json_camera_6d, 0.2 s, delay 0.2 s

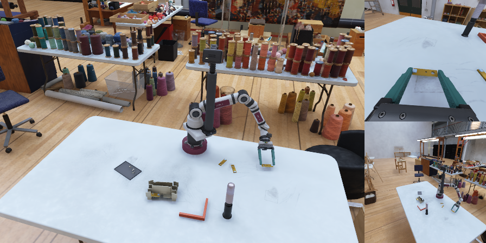R 524 256 1679, -4 90 -44, -100 -2 4, 67. Camera 1174, 0 -84 -55
{"arm": {"position": [0.524, 0.256, 1.679], "rotation": [-0.028, -0.444, -0.896, -0.999, -0.025, 0.044], "gripper": 0.067}}

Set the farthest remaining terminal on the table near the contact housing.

{"arm": {"position": [0.565, 0.194, 1.650], "rotation": [-0.156, -0.394, -0.906, -0.987, 0.108, 0.123], "gripper": 0.059}}
